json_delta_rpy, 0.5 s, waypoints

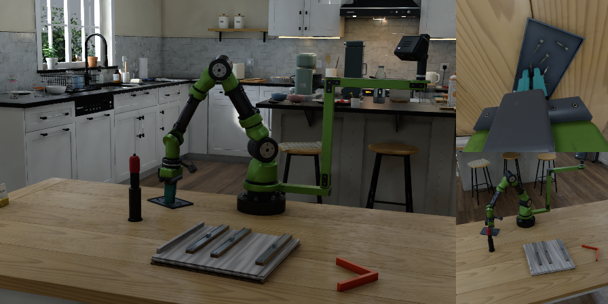R 63 -320 776, 0 -6 -100, -100 2 0, 10. Camera 1947 514 1327, -93 -31 -18, -31 95 2

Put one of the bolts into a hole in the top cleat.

{"arm": {"position": {"x": -0.2, "y": 0.0, "z": 3.0}, "rotation": {"roll": -0.1, "pitch": 0.2, "yaw": -0.1}, "grip": 0.00}}
